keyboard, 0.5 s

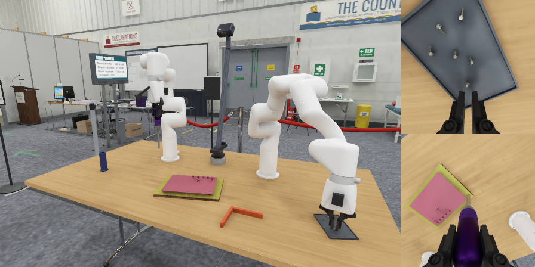R -219 166 1197, -1 100 0, -57 -1 82, 31. L 467 502 750, -6 99 -8, 82 0 -58, 9. Camera 547, 0 23 97, 100 1 0

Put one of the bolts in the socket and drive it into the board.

R> d100 f29 s47 q21 x31
